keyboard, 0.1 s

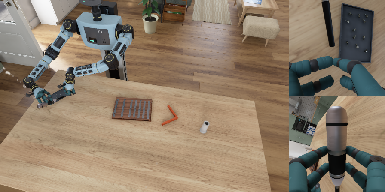R -707 1067 824, 73 32 -61, -51 84 -17, 26, tips 19 -21 131, 19 21 130, -19 21 130, -19 -21 130. L -622 1119 959, -41 91 -7, -68 -26 68, 0, tips 1 -1 132, 19 -13 105, -19 -13 106, -19 13 106. Base. Camera 1166, 0 77 64, 100 1 0

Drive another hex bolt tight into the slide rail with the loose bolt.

R> x14 B 0 -12 0.0
